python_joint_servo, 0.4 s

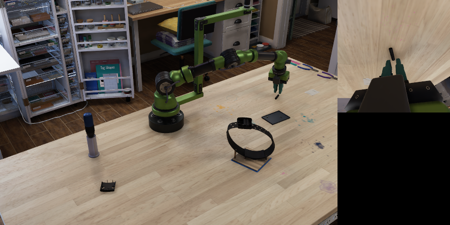R joints -60 68 40 46 -50 72 131, 135 621 801, -11 24 -97, -91 -41 0, 15. Camera 1307 -844 1757, -72 47 -52, 56 83 -3
arm.servo_j([-1.047, 1.191, 0.691, 0.805, -0.878, 1.262, 2.290])
arm.gripper.move(0.015)

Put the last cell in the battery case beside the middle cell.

arm.servo_j([-1.052, 1.180, 0.683, 0.813, -0.882, 1.265, 2.299])
